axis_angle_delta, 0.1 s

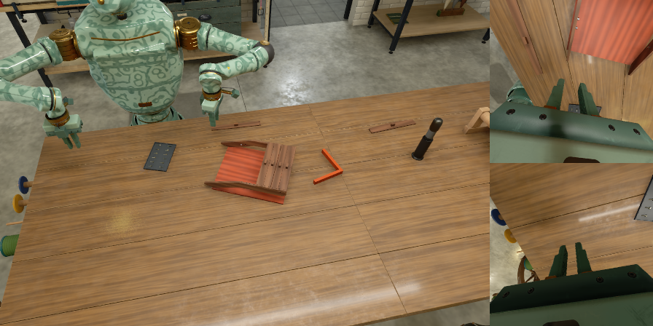R 470 -230 162, 1 1 -100, 0 100 1, 17. L 430 289 160, 0 0 -100, 91 -42 0, 28. Base. Camera 1413 229 1068, -63 12 -77, 18 98 0

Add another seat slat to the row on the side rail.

right position: 0.0 0.1 0.0
left position: 0.1 0.1 -0.1
base: -2.3 -3.2 -0.2
